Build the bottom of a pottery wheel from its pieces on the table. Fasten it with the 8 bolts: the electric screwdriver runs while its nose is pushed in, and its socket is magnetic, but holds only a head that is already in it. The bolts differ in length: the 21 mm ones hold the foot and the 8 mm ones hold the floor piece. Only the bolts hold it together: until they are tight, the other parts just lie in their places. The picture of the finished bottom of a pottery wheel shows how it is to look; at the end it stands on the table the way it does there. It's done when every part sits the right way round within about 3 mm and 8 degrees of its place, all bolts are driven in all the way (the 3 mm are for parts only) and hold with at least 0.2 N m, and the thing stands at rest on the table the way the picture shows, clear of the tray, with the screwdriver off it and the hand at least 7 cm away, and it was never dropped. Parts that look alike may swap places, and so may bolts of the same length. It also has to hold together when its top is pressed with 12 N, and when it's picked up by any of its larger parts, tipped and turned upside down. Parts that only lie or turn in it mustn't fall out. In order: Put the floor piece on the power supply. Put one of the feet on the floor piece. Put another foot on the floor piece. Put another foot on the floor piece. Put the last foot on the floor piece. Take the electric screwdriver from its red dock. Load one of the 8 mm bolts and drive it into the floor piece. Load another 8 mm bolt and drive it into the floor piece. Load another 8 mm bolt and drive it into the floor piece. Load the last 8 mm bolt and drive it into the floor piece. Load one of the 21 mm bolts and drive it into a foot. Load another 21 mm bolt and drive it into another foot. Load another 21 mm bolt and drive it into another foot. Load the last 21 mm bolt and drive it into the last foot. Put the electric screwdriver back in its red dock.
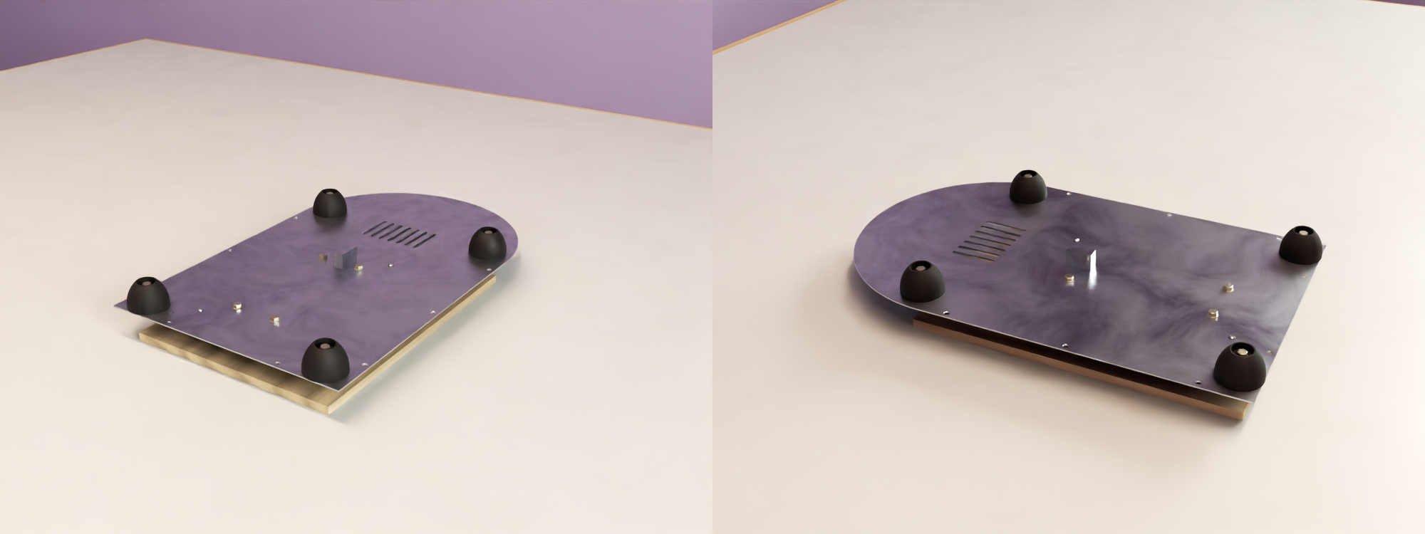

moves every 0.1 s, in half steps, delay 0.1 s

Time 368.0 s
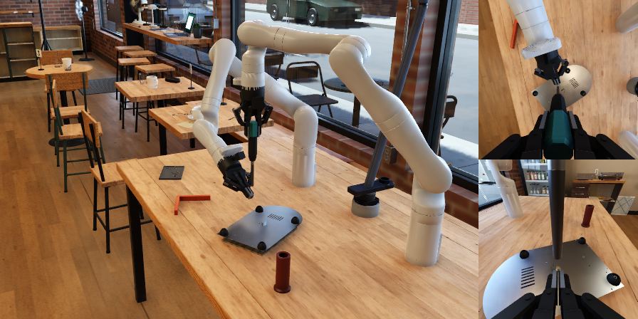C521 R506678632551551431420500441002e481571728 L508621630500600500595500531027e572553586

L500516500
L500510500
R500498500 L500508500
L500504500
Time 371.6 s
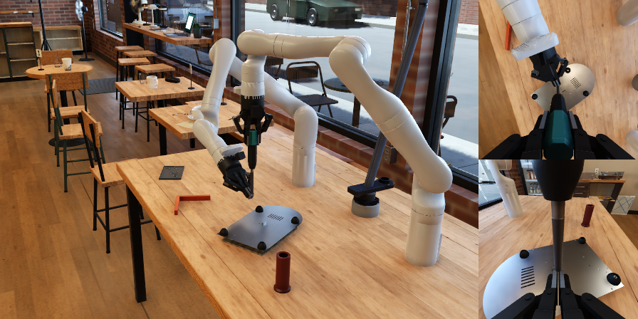C521 R506678632551551431420500441001e481571728 L508628629501600500596499528027e572553585

L500500500501470502500
L500500500501482502500
L500500500500494500500
hold
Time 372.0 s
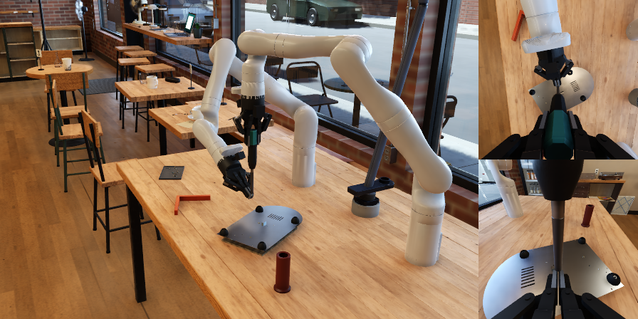C521 R506678632551551431420500441002e481571728 L508628629500600500590500543027e573552586

hold
hold
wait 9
L500502500500496500500
L500502500500482500500
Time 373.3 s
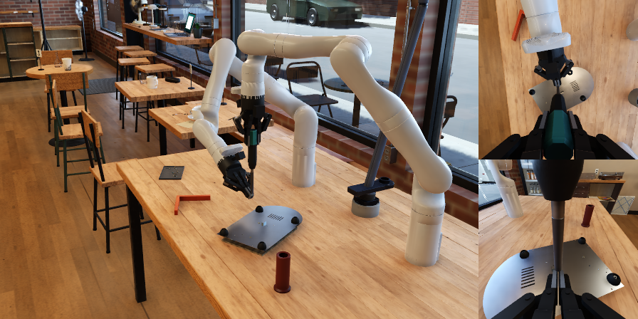C521 R506678632551551431420500441002e481571728 L508628629500600500590500543027e573552586

L500502500500468500500
L500502500500462500500
L500502500500462500500
L500500500500462500500
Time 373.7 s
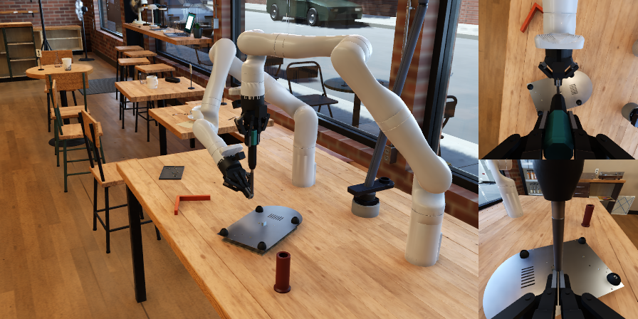C521 R506678632551551431420500441001e481571728 L508628629501600500578499563027e573552587

L501500502500460500500
L501500502500460500500
L500502500500462500500
L500502500500462500500
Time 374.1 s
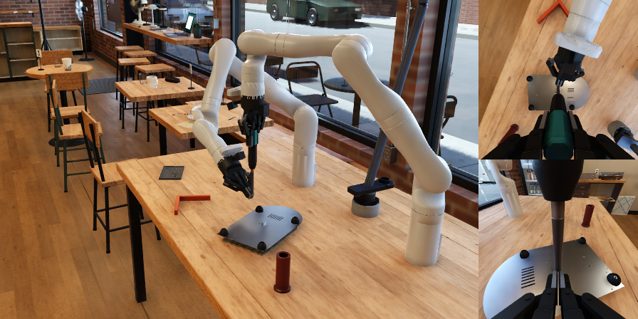C521 R506678632551551431420500441002e481571728 L508628630500600500556500583027e574551588

L500502500500466500500
L500500500500480500500
L500500500500492500500
hold
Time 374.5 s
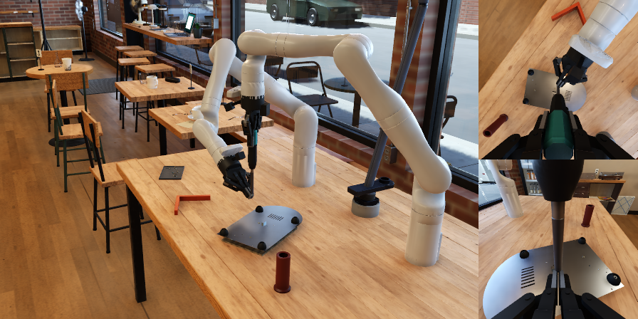C521 R506678632551551431420500441002e481571728 L508628630500600500539500592027e575551590

hold
hold
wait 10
L500500500500486500500
L500500500500470500500
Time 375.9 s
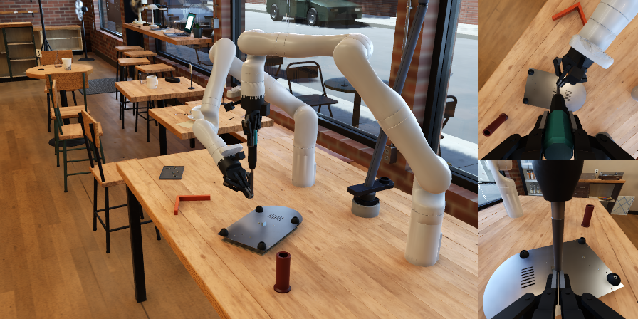C521 R506678632551551431420500441002e481571728 L508628630500600500538500592027e575551590

L500500500500462500500
L500500500500462500500
L500500500500462500500
L500500500500460500500
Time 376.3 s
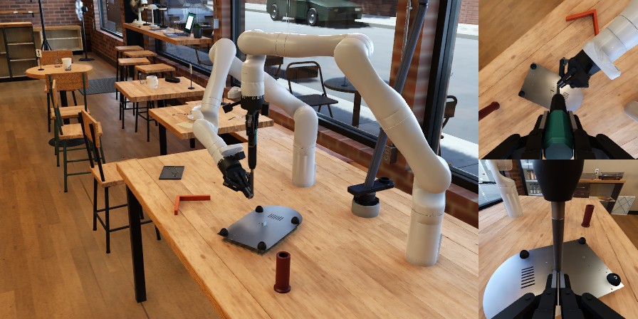C521 R506678632551551431420500441001e481571728 L508628630500600500514500599027e576551591

L500500500500460500500
L500500500500462500500
L500500500500462500500
L501500502500464500500
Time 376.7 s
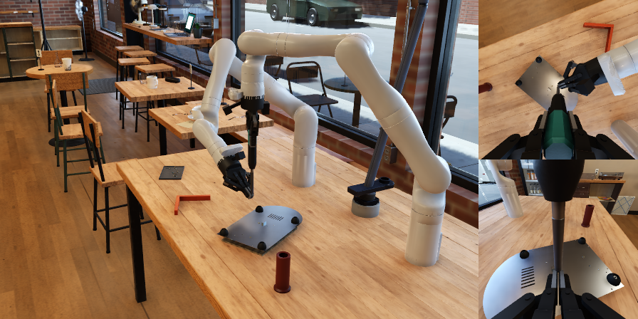C521 R506678632551551431420500441002e481571728 L508628630500600500485500599027e577550592

L500500500500476500500
hold
hold
hold
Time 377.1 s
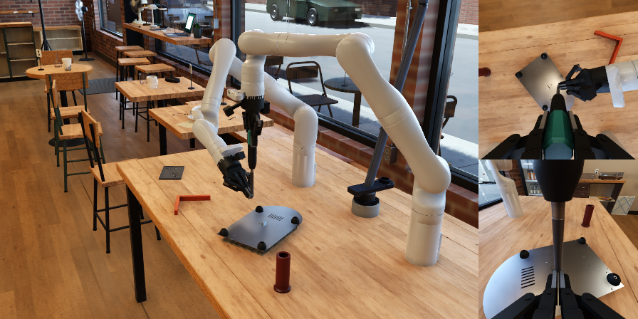C521 R506678632551551431420500441002e481571728 L508628630500600500468500595027e577550593

hold
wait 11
L500488500500504500500
L500474500500510500500
L501470502500520500500
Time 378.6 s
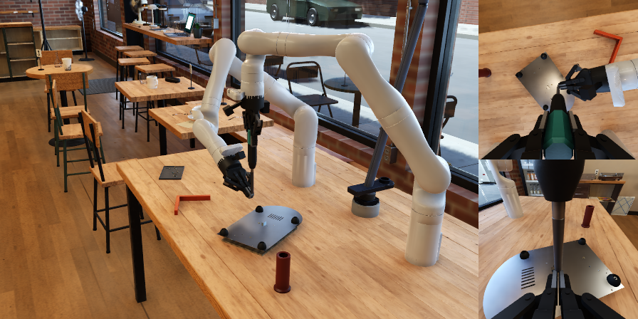C521 R506677631552551431420500440002e481571728 L508628630501600500470500595027e577550593

L500478500501530502500
R500502500 L500494500500536500500
L499494498500538500500
L499490503500538500500
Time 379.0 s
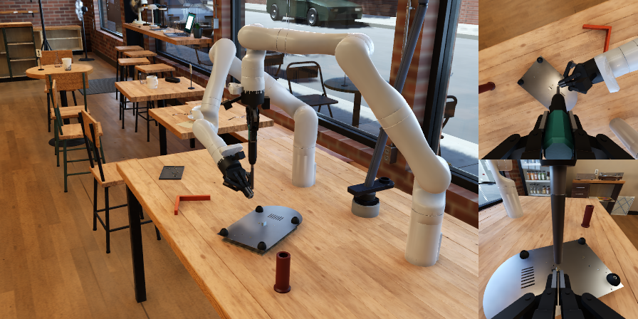C521 R506678632551551431420500441002e481571728 L508624630500600500492500600027e577550593

L500492500500536500500
L500494500500536500500
L499492498500538500500
L500492500500538500500
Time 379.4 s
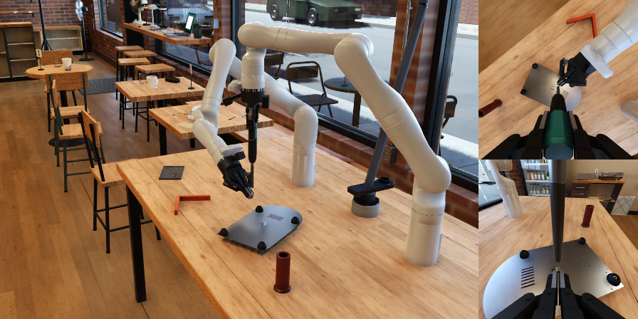C521 R506678632551551431420500441002e481571728 L508623630500600500517500599027e576551592

L500492500500538500500
L500492500500536500500
L500492500500536500500
L501492502500538500500
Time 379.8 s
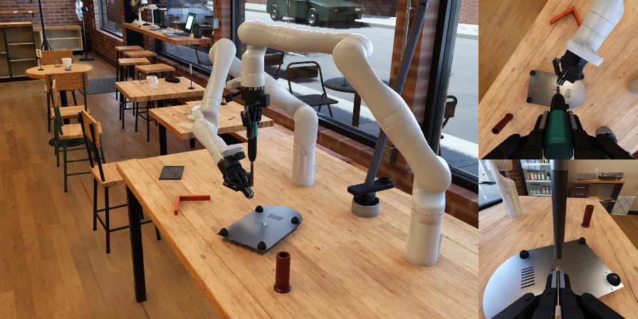C521 R506678632551551431420500441002e481571728 L508621629500600500546500589027e575551591

L501494502500538500500
L499492498500536500500
L499492498502536499500
L500492500502538499500
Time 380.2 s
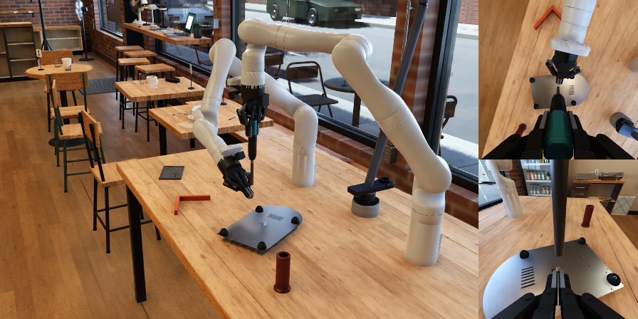C521 R506678632551551431420500441002e481571728 L508620629500600500569500572027e574552590

L503494501500538500500
L503492501500538500500
L500492500500538500500
L499492498500536500500
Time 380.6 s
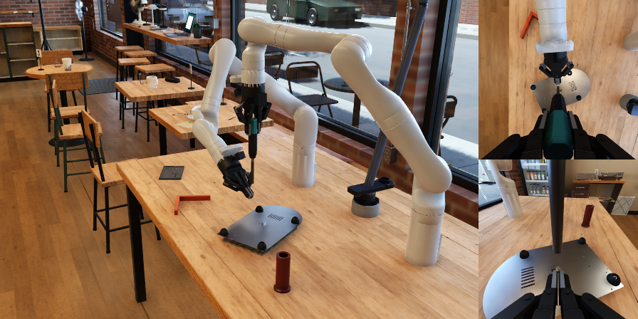C521 R506678632551551431420500441002e481571728 L508619629500600500587500550027e574552589

L500494500500536500500
L500492500500538500500
L500492500500538500500
L500494500500536500500
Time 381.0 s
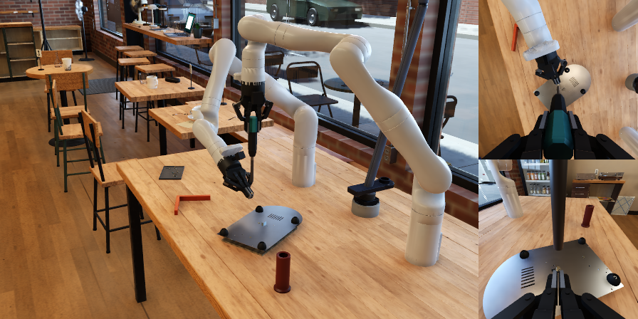C521 R506678632551551431420500441002e481571728 L508617629500600500597500524027e573552588

L500494500500536500500
L501496502500538500500
L500500500500538500500
L500502500499538498500e491506489
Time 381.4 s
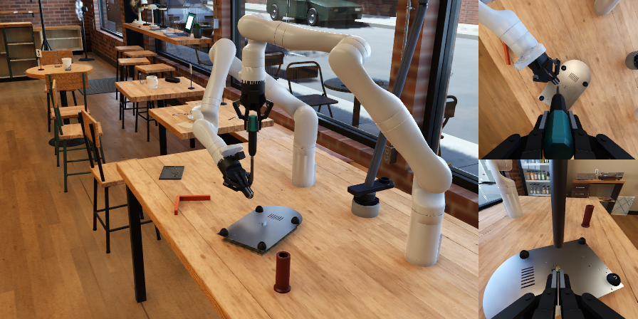C521 R506678632551551431420500441002e481571728 L508617629500600500600500496027e572553587

L499504498499536498500
L500502500500530500500
L500502500500524500500
L501500502500516500500
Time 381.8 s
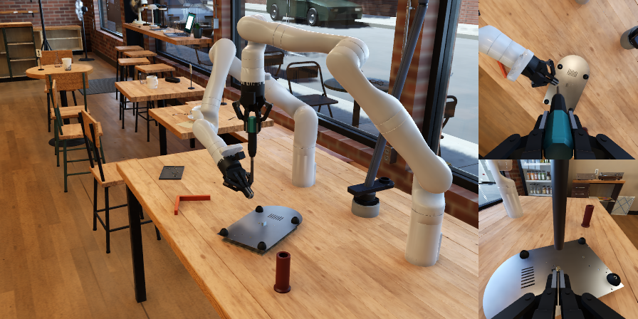C521 R506678632551551431420500441002e481571728 L508618629500600500596500472027e570554586

hold
hold
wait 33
L500500500
L500516500
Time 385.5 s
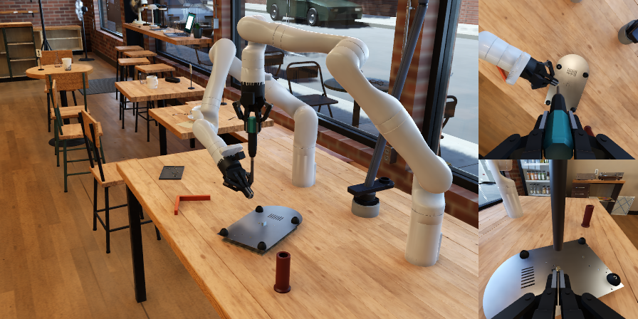C521 R506678632551551431420500441002e481571728 L508618629501600500594499467027e570554585

L500532500
L500536500
L500528500
L500518500
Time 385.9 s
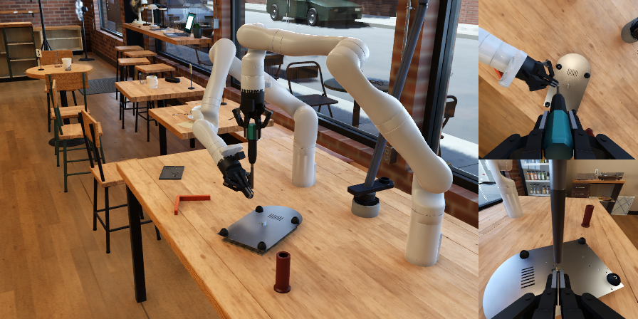C521 R506678632551551431420500441002e481571728 L508623629501600500594499467027e570554584

L500510500
L500504500
L500502500
L500502500
